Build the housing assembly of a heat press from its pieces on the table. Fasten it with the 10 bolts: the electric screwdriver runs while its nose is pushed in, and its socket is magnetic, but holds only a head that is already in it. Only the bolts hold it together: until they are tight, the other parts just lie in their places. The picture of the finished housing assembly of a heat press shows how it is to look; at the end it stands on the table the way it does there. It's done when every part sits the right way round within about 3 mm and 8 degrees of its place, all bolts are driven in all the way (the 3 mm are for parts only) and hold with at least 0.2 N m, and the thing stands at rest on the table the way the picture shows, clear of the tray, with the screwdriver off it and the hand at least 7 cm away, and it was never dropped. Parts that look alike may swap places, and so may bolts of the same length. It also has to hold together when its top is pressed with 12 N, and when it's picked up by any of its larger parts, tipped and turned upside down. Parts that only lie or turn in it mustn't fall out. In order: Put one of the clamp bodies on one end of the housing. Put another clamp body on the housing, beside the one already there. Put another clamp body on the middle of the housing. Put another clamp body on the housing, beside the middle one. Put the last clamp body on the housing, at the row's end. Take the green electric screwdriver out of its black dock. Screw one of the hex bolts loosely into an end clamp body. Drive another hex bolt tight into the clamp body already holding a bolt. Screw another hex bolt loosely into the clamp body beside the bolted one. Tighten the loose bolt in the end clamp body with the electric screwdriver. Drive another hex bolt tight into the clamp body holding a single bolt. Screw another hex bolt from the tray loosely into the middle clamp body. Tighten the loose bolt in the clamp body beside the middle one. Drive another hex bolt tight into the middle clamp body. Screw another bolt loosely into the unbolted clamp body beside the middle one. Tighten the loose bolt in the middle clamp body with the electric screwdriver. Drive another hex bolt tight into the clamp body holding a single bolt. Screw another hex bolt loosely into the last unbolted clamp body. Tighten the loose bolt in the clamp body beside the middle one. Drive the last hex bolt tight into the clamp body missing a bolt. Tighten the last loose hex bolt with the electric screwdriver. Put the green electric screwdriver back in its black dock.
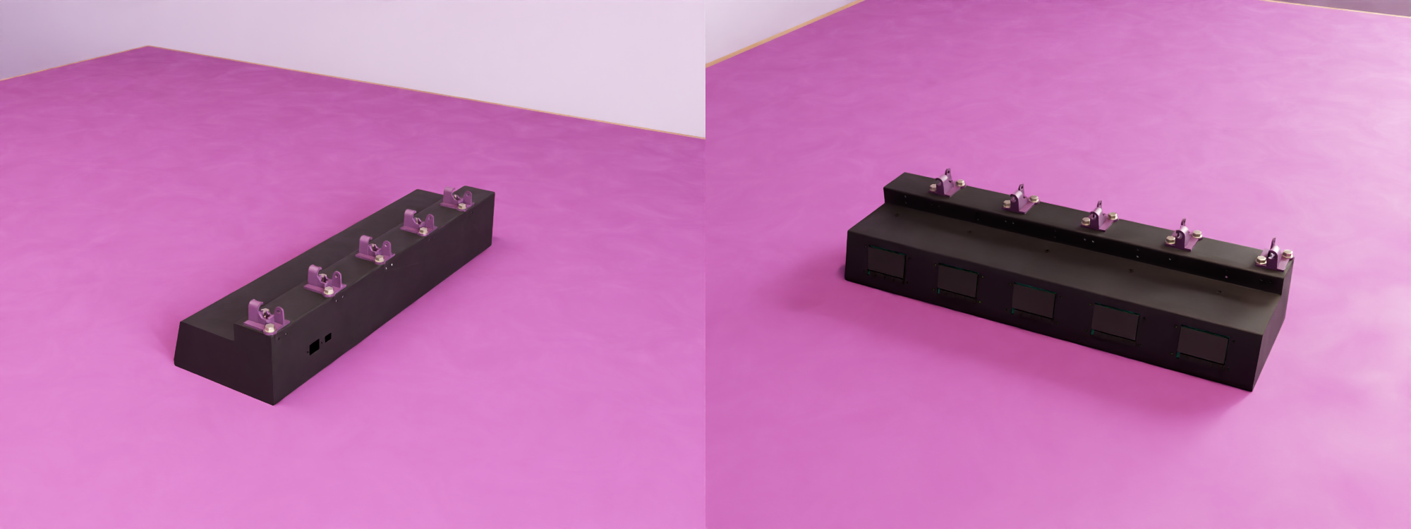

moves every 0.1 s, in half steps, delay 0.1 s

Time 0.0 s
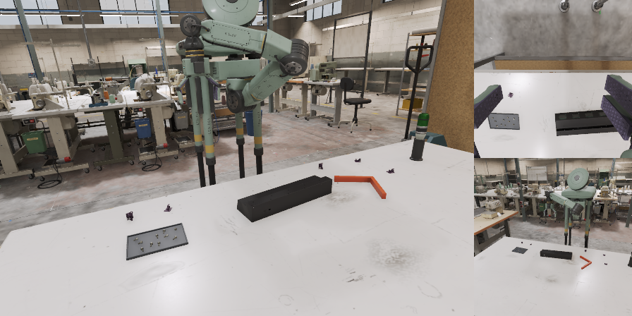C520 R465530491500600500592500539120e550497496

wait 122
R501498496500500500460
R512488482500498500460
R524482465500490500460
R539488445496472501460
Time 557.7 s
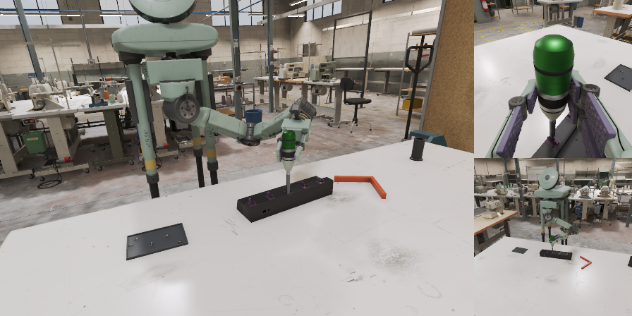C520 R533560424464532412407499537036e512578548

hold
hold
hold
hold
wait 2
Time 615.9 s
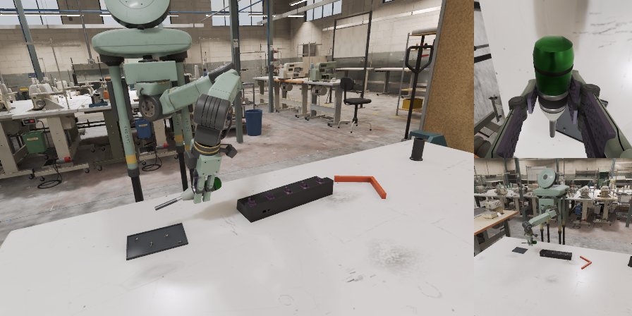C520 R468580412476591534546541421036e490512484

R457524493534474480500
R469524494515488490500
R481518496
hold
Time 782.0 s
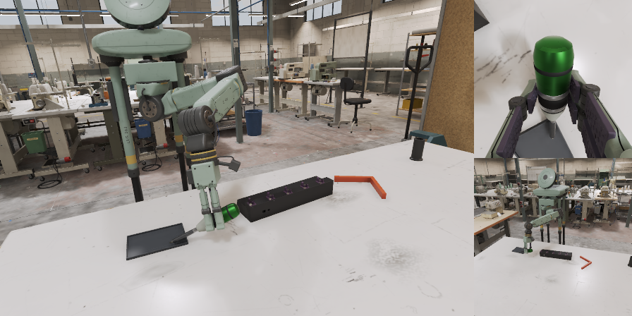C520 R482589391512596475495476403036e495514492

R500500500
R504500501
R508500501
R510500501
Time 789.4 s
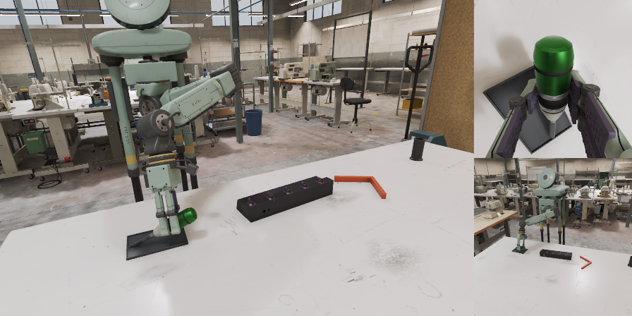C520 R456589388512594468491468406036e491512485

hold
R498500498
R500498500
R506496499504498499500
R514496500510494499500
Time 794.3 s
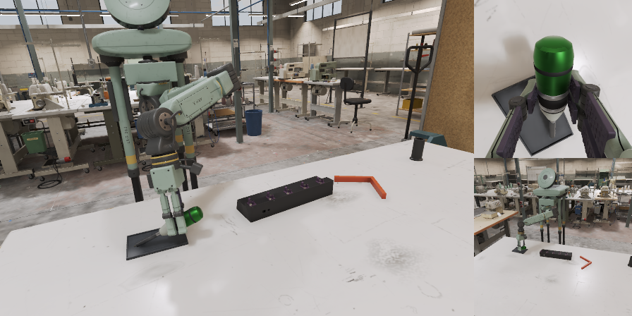C520 R460589388513597479496479402036e488512482

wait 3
R502490502
R506468503
R509452505498510496500
R513452506493534489500e514488530
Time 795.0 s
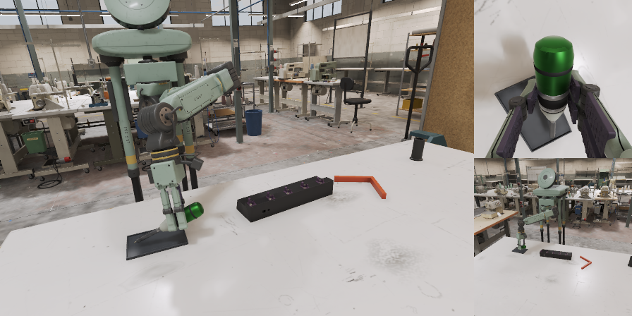C520 R461584388513597478495479402036e488510483

R515458510490554483500e528508545
R518462512489564479500
R518466512487568475500
R520468512486568472500
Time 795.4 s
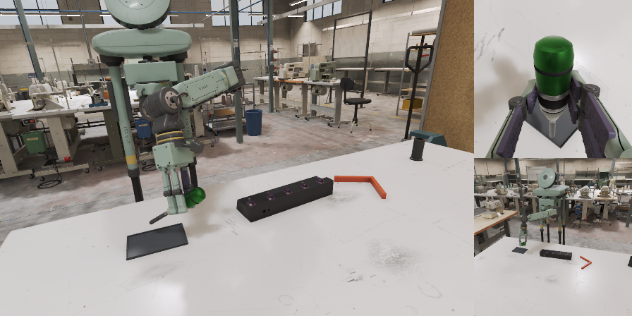C520 R464576390515593465453476415036e493510492

R522468513486566470500
R524468513486564470500
R526466513484564466500
R526468515483560464500
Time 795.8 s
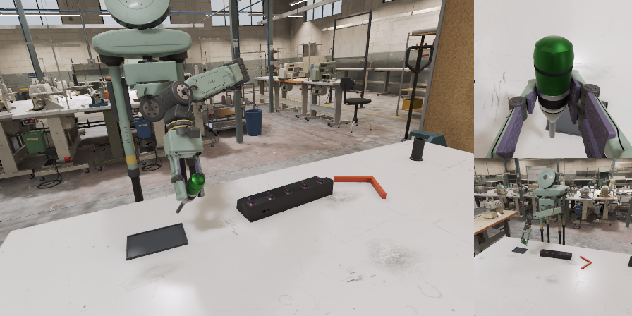C520 R469569393514584448413485453036e497508505

R528468517481558464500
R532466516481554464500
R539464519479552464500
R541462525476550469500
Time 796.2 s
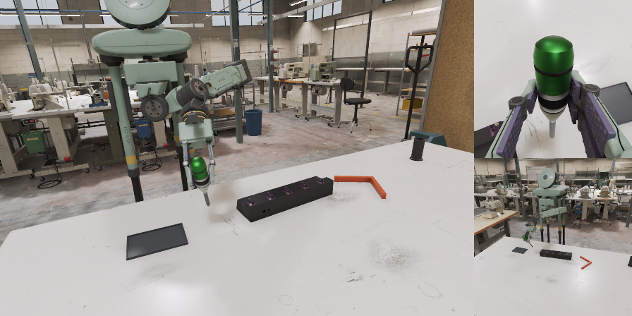C520 R476562396510572431401508494036e501509521

R548460528474546473500
R556458531471542479500
R563458532471536492500
R569458536471528508500
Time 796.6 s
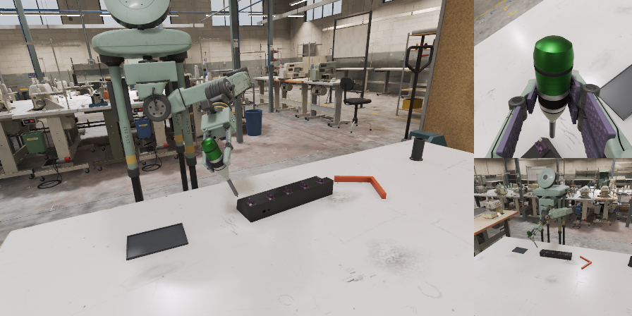C520 R487553403496555417407528524036e502516541

R569464536473522524500
R565478536477518539500
R555492535484514548500
R544508533490510550500
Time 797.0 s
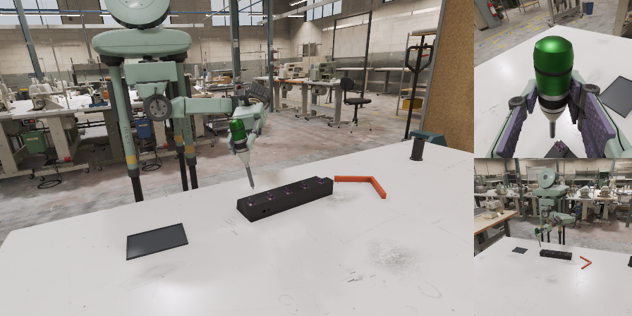C520 R502546411473535410407513533036e502545552

R531520524495508539500
R520530514499504522500
R507526505
R500514502
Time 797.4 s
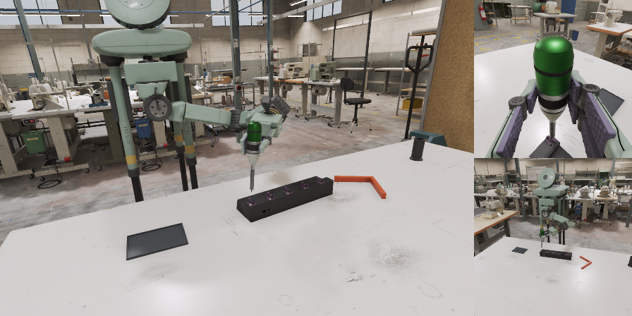C520 R509551416462524411407493537036e499562551

hold
hold
hold
hold
hold
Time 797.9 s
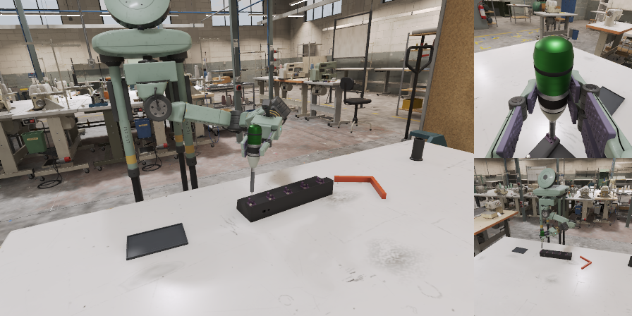C520 R509552416462524411407493537036e498563551

hold
hold
R500498500
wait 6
R500502502
R500506502
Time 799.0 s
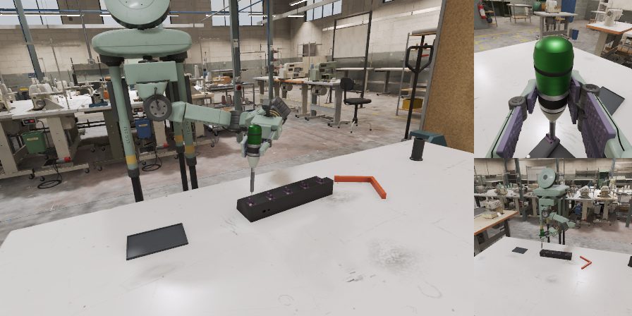C520 R509552416462524411407493537036e498563551

R502508500
R500508500
R500508500
R500508500
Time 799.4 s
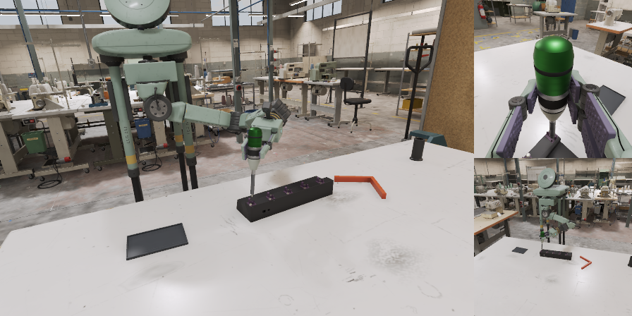C520 R509554416462524411407493537036e498564551

R500508500
R500508500
R500508500
R500506500
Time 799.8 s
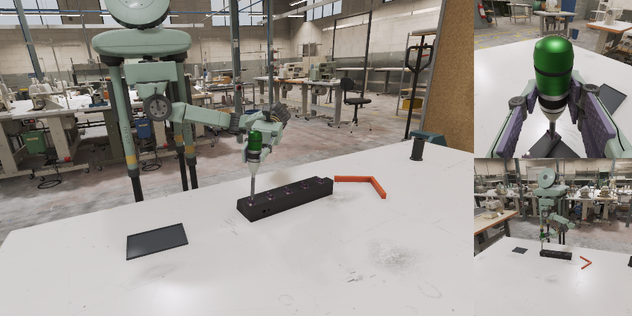C520 R509556416462524411407493537036e498565551

R500504500
R502502500
hold
R500500502
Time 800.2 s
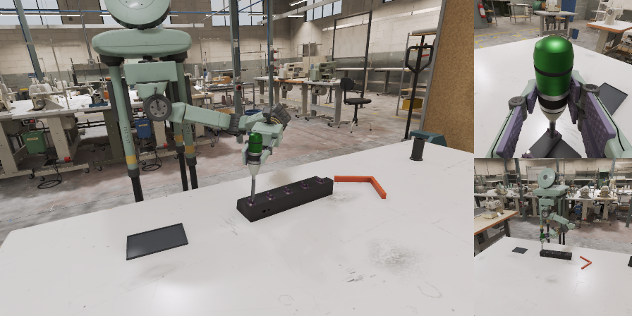C520 R509558416462524411407493537036e497566551

R498502502
R498502502
hold
R500500500
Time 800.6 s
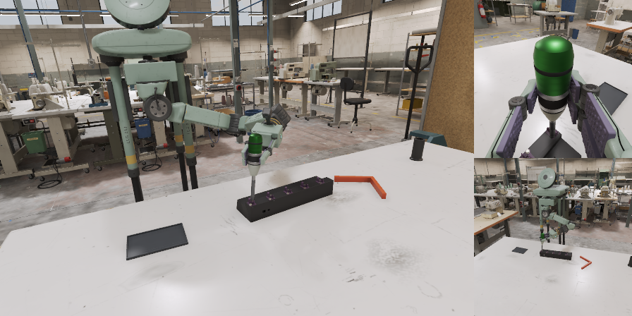C520 R509558416462524411407493537036e497566551

R500502500
hold
R500500502
R500500502
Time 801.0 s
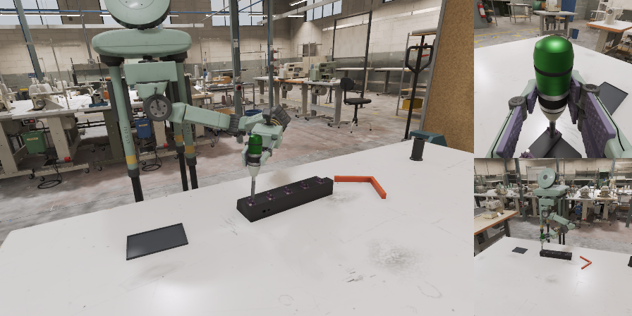C520 R509559416462524411407493537036e497567551

hold
R500502500
hold
R500498500
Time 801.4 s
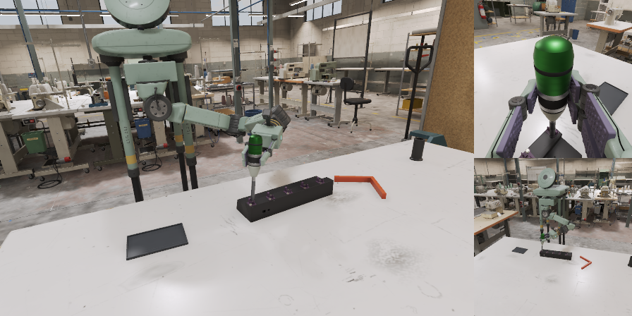C520 R509559416462524411407493537036e497567551

hold
hold
hold
hold
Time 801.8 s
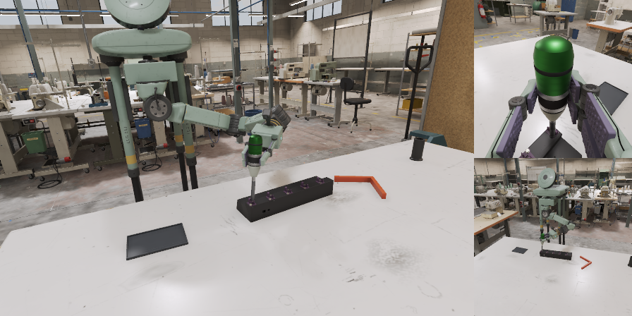C520 R509559416462524411407493537036e497567551

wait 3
R500500502
hold
R500502500
hold
R500504500
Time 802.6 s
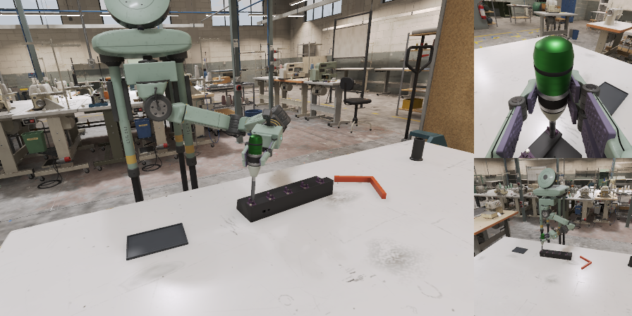C520 R509559416462524411407493537036e497567551

R500506500
R500508500
hold
hold
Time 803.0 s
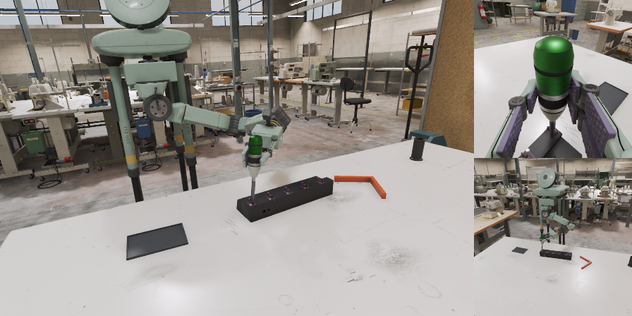C520 R509559416462524410407493537036e497568551

R500506498
hold
hold
R500508500
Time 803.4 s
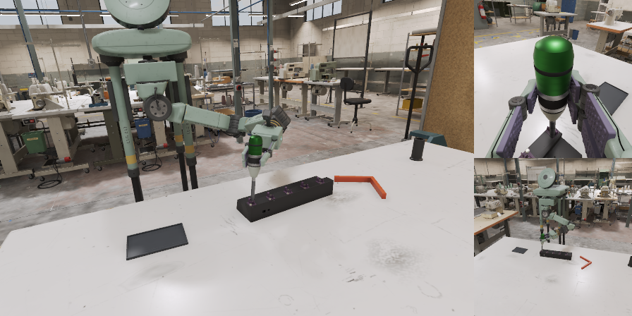C520 R509559416462524411407493537036e497568551

hold
hold
hold
hold
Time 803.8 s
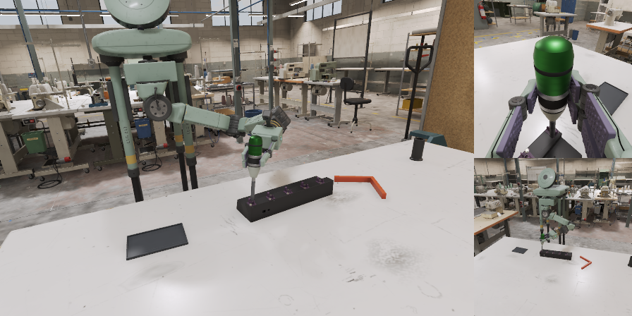C520 R509560416462523410407493537036e497568551

hold
R500508500
hold
hold
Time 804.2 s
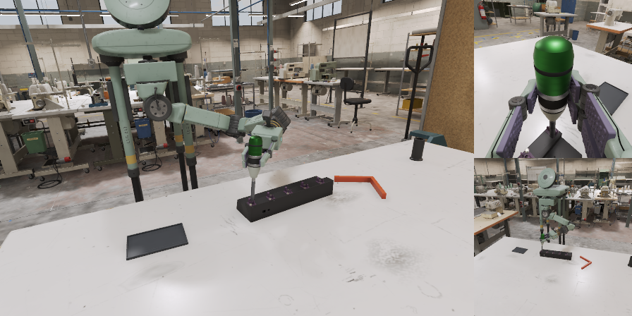C520 R509560416462523410407493537036e497568551

hold
hold
hold
hold
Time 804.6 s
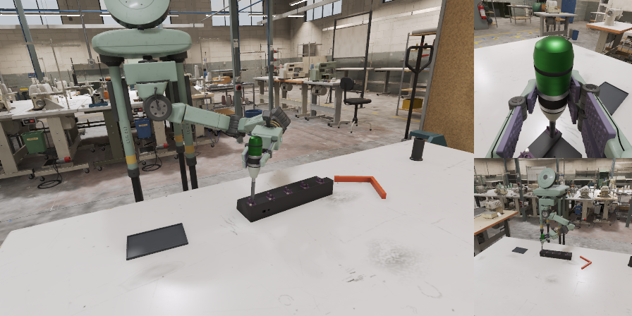C520 R509560416462523410407493537036e496568551

R500508500
hold
hold
hold
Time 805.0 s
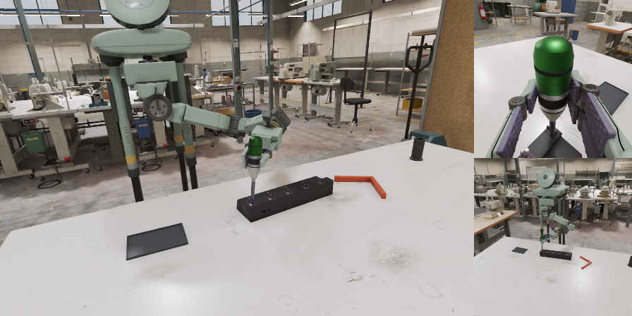C520 R509560416462523410407493537036e496568551

hold
hold
R500508500
hold
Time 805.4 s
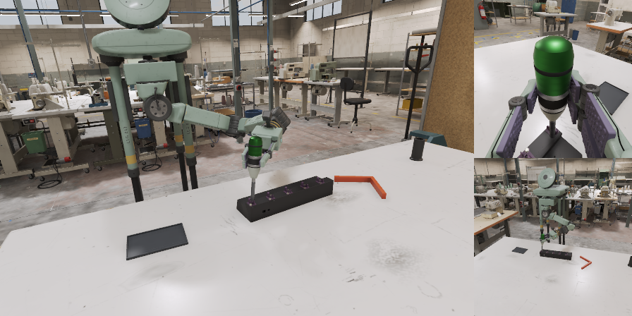C520 R509560416462523410407493537036e496568551

hold
hold
hold
hold
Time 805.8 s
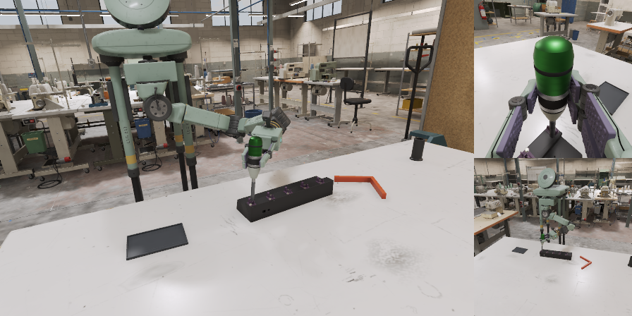C520 R509560416462523410407493537036e496568551

hold
R500504500
R500498500
R500498500
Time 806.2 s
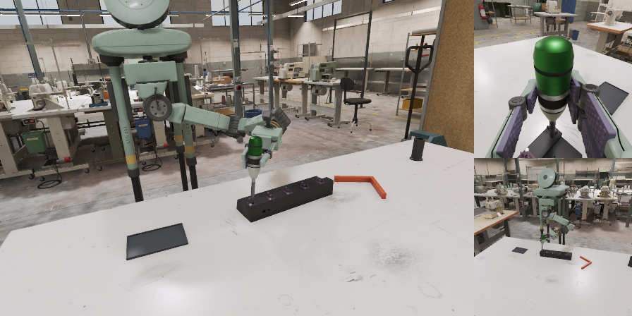C520 R509560416462523410407493537036e496568551

R500500500
R500500500
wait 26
R500500500
R502500500
R514500498502500512500
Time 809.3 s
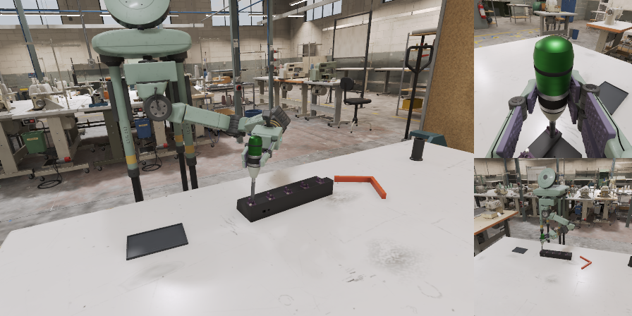C520 R509560416462524411407493537036e497568551

R528502498501500524500
R530504500500500528500
R530504500499500526500
R526504499499500524500
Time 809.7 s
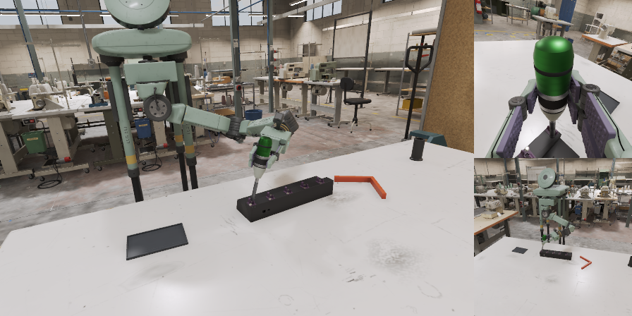C520 R514561416458517411410476538036e497570548

R524502499501498522500
R520500499500498516500
R514496500499498510500
R512490498499500506500
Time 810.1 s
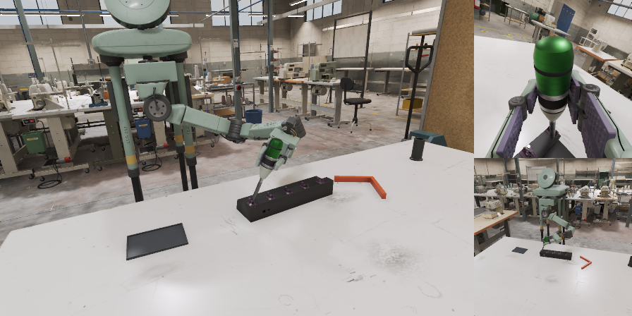C520 R519561416456511411415463537036e497572544

R506482497500500502500
R487472492500500488500
R464464484500498472500
R447464477503500459500
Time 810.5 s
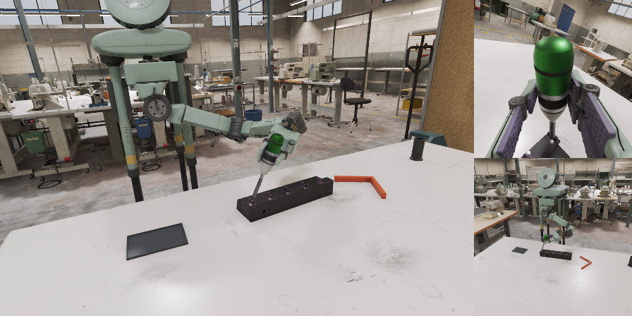C520 R518557414457514411413467537036e498570544

R438466474504500455500
R445478477503502459500
R456492483502502467500
R477500491502502484500
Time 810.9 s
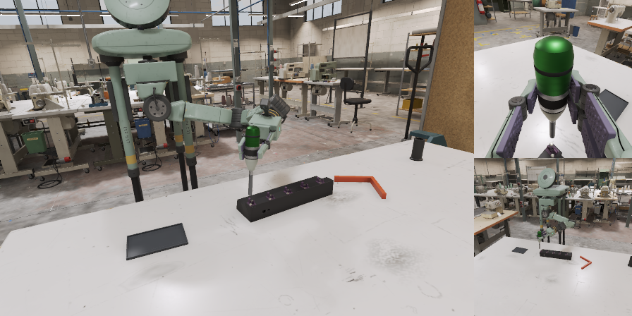C520 R506551409463529412407495537036e501559546

hold
hold
hold
hold
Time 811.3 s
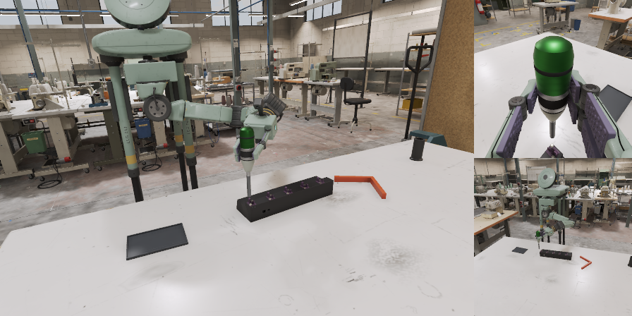C520 R504552408464531412407499538036e501557546

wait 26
R500502502
R501506504
R501508504
R501508504
R502510504
